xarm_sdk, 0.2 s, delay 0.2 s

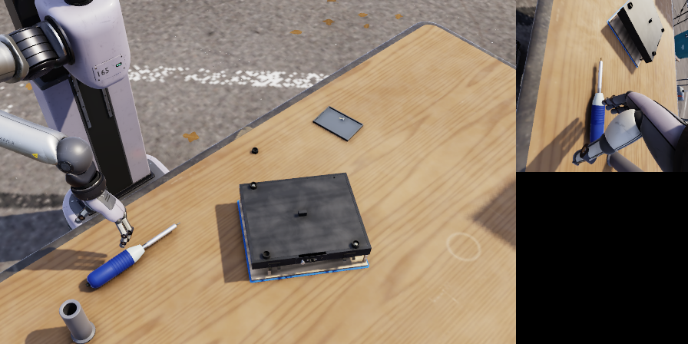R 467 -246 852, -17 -40 -90, 70 59 -40, 81, tips 12 -10 103, 18 89 104, 3 89 105, -11 90 102. Base. Camera 1149 -423 1788, -48 43 -77, 66 75 1
arm.set_servo_cartesian([467.3, -245.9, 852.3, -156.3, 10.4, 134.5])
arm.set_gripper_position(850)
arm.move_thumb(12.5, -10.3, 103.0)
arm.move_index(17.8, 89.4, 104.1)
arm.move_middle(3.1, 89.1, 104.9)
arm.move_ring(-10.6, 90.1, 101.9)
base.move(0.0, 0.0, 0.0)

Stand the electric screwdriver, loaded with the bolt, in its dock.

arm.set_servo_cartesian([502.4, -243.3, 866.5, -175.1, -0.5, 101.1])
arm.move_thumb(12.4, -10.2, 103.1)
arm.move_index(18.2, 88.8, 104.0)
arm.move_middle(3.1, 89.3, 104.9)
arm.move_ring(-10.6, 90.3, 101.9)
base.move(-0.2, -0.1, 0.0)
